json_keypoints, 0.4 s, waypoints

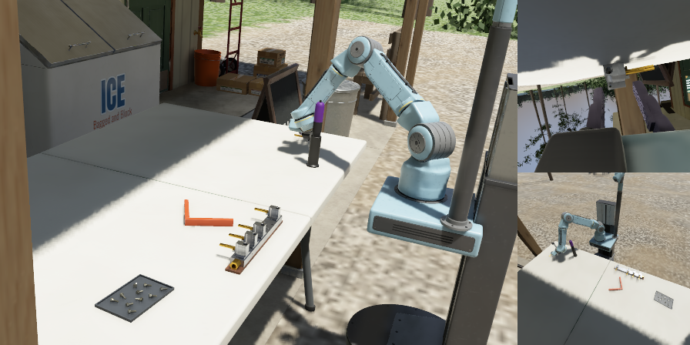R 536 -383 43, 2 -82 -58, 100 3 0, 38. Base. Camera -12 1805 720, 30 -88 -36, -93 -36 9
{"arm": {"points": [533.2, -285.0, 112.3, 506.7, -383.9, 43.4, 564.9, -382.3, 43.2]}, "base": [0.0, 0.0, 0.000]}

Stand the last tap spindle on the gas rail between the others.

{"arm": {"points": [535.6, -295.6, 88.8, 509.3, -394.6, 20.0, 567.5, -392.9, 19.8]}, "base": [0.0, 0.1, 0.000]}
